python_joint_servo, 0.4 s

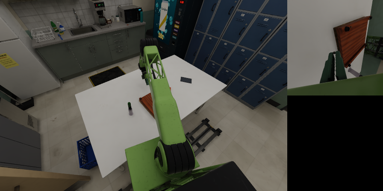R joints 10 71 75 -10 76 69, 850 -179 80, -67 -5 -74, -70 -28 65, 6. Torso joints 807. Base. Head -19 50. Camera 13 169 964, 61 -21 -77, -33 -94 0
arm.servo_j([0.174, 1.235, 1.301, -0.169, 1.326, 1.201])
arm.gripper.move(0.006)
torso.move(0.807)
base.move(0.000, 0.000, 0.000)
head.move(-0.335, 0.872)

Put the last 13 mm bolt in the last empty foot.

arm.servo_j([0.177, 1.128, 1.543, -0.346, 1.004, 1.822])
arm.gripper.move(0.000)
head.move(-0.333, 0.872)
